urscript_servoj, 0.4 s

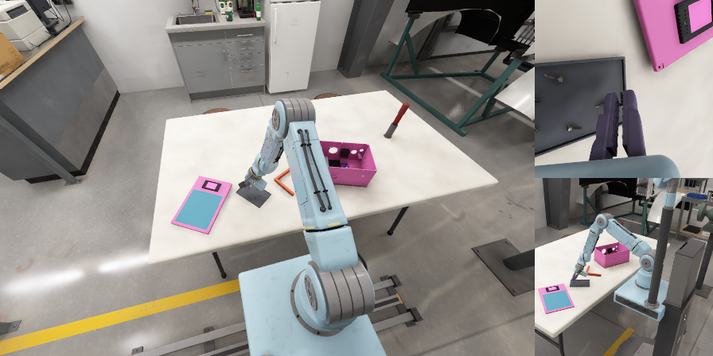R joints 3 61 8 101 67 31 -42, 600 128 805, 16 54 -83, 55 65 53, 6. Torso joints 586. Base. Camera 13 166 1568, 61 -16 -78, -25 -97 0
servoj([0.0542, 1.0731, 0.1419, 1.7605, 1.1619, 0.5405, -0.7300])
rq_move(235)
set_torso([0.586])
set_base([0.000, 0.000, 0.0000])

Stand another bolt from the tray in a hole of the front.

servoj([-0.0441, 1.0431, 0.1062, 1.7210, 0.9375, 0.4485, -0.9019])
rq_move(253)
